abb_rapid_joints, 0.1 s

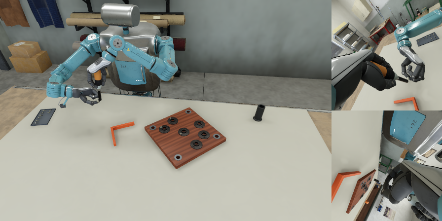R joints 81 29 -55 73 131 -80 -149, 578 -34 924, 33 87 -37, -94 35 0, 0, tips 18 40 106, 19 54 107, 7 45 64. L joints 100 15 -51 93 66 -87 24, 581 -10 1039, 8 -11 -99, -71 69 -13, 21, tips 15 -22 125, 25 -59 126, 6 -57 126. Torso joints 164. Base. Camera 1351 481 1550, -76 -16 -63, -18 98 -3
T_ROB_R: MoveAbsJ [80.8,28.9,-55.1,72.8,131.4,-80.2,-148.8], vmax, fine, tool0;
T_ROB_R: g_MoveTo 0.0;
T_ROB_R: Set_thumb [17.7,40.0,105.9];
T_ROB_R: Set_index [19.2,54.0,107.2];
T_ROB_R: Set_middle [6.7,44.9,63.9];
T_ROB_L: MoveAbsJ [100.0,15.4,-51.1,92.5,66.1,-86.6,23.7], vmax, fine, tool0;
T_ROB_L: g_MoveTo 20.8;
T_ROB_L: Set_thumb [14.9,-22.2,124.5];
T_ROB_L: Set_index [24.8,-59.5,125.8];
T_ROB_L: Set_middle [6.3,-56.7,125.7];
Set_torso [164.3];
Set_base [0.0,0.0,0.0];

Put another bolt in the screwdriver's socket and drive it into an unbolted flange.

T_ROB_R: MoveAbsJ [80.8,29.0,-55.1,72.9,131.4,-80.2,-148.8], vmax, fine, tool0;
T_ROB_R: Set_thumb [18.7,43.0,104.9];
T_ROB_R: Set_index [19.9,50.3,105.1];
T_ROB_R: Set_middle [6.7,44.9,64.0];
T_ROB_L: MoveAbsJ [100.6,14.8,-51.4,91.9,65.8,-87.1,24.3], vmax, fine, tool0;
T_ROB_L: g_MoveTo 5.7;
T_ROB_L: Set_thumb [16.4,-36.1,121.6];
T_ROB_L: Set_index [23.1,-51.4,123.0];
T_ROB_L: Set_middle [6.1,-52.8,123.9];
